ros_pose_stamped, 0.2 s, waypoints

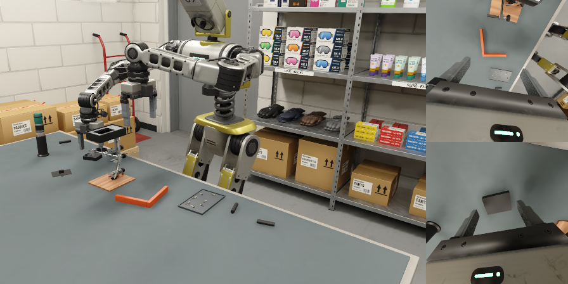R 462 -294 48, 1 0 -100, -49 87 0, 84. L 480 131 275, 0 0 -100, -97 -24 0, 110. Base. Camera 1102 1120 595, -65 -68 -33, -73 69 2
right_pose: {position: {x: 0.4615, y: -0.2943, z: 0.0480}, orientation: {x: -0.256, y: 0.967, z: -0.002, w: 0.003}}
right_gripper: {position: 0.0840}
left_pose: {position: {x: 0.4798, y: 0.1308, z: 0.2748}, orientation: {x: 0.787, y: -0.617, z: 0.001, w: 0.001}}
left_gripper: {position: 0.1098}
base: {forward: 0.0000, left: 0.0000, turn_left: 0.000}

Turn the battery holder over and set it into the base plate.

right_pose: {position: {x: 0.4603, y: -0.2933, z: 0.0423}, orientation: {x: -0.260, y: 0.966, z: -0.002, w: -0.002}}
